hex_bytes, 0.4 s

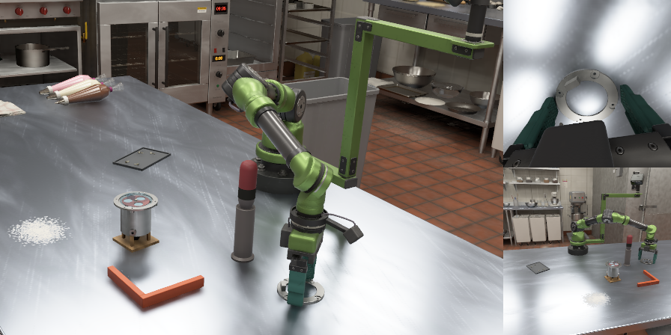R 134 642 1064, 0 100 0, 28 0 96, 94. Camera 657, 2 36 93, 100 -6 0

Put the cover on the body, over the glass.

8017FE805800800800280
